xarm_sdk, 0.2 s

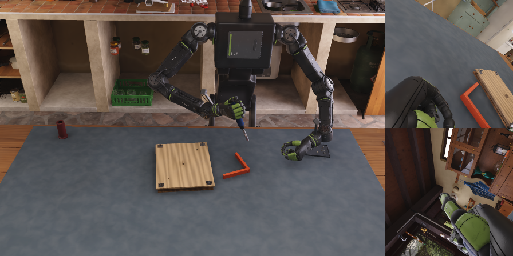R 418 -9 307, -7 91 41, 99 0 16, 0, tips 65 95 80, 22 45 72, 5 44 73, -11 41 73, -29 45 71. L 473 159 75, -27 -92 -28, -95 22 20, 0, tips 18 -40 106, 19 -52 108, 7 -44 71, -10 -40 64, -21 -39 58. Base. Camera 1916 -252 1201, -82 0 -57, 0 100 1
right.set_servo_cartesian([417.6, -9.3, 306.6, 21.3, -63.8, -109.1])
right.set_gripper_position(0)
right.move_thumb(65.2, 95.1, 79.9)
right.move_index(22.2, 45.0, 72.1)
right.move_middle(4.9, 44.3, 73.3)
right.move_ring(-11.5, 41.4, 72.8)
right.move_little(-28.9, 44.8, 70.9)
left.set_servo_cartesian([472.5, 158.8, 74.5, 144.5, -69.5, -69.3])
left.set_gripper_position(0)
left.move_thumb(17.7, -39.7, 106.2)
left.move_index(19.1, -52.2, 107.7)
left.move_middle(6.5, -43.6, 71.4)
left.move_ring(-9.9, -40.2, 63.5)
left.move_little(-21.0, -39.1, 57.8)
base.move(0.0, 0.0, 0.0)

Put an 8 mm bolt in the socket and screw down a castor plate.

right.set_servo_cartesian([410.4, -34.7, 307.5, 19.5, -68.8, -116.4])
right.move_thumb(64.4, 95.4, 79.3)
right.move_index(22.3, 45.2, 68.1)
right.move_middle(4.9, 44.3, 68.4)
right.move_ring(-11.5, 41.4, 68.2)
right.move_little(-29.0, 44.9, 69.9)
left.set_servo_cartesian([472.6, 158.8, 74.4, 144.6, -69.5, -69.3])
left.move_thumb(17.7, -39.7, 105.7)
left.move_index(19.1, -51.7, 107.6)
left.move_middle(6.4, -43.8, 70.8)
left.move_ring(-9.9, -40.2, 63.4)
left.move_little(-20.6, -39.2, 58.0)
base.move(-0.1, 0.0, 0.0)
